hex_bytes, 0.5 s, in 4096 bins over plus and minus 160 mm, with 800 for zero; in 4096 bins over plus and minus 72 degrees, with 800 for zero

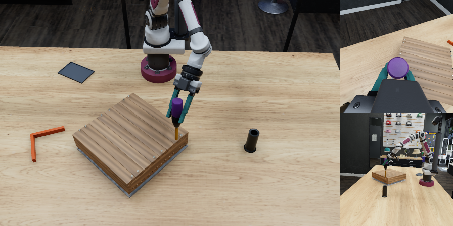R 9 854 755, -34 78 -52, -84 -1 54, 36. Camera 1080, -1 74 67, 100 1 0

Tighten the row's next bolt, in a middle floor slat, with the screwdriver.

8E181D7A67FF7FC806FD2
